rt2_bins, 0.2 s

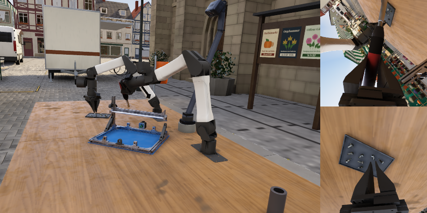R 448 -401 40, 0 0 -100, 96 27 0, 10. L 319 -183 204, 55 -80 -24, 54 56 -63, 31. Camera 655 1112 408, -39 -90 -21, -92 39 5

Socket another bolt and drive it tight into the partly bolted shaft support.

0 128 128 124 128 127 130 221 128 128 128 128 128 128 183
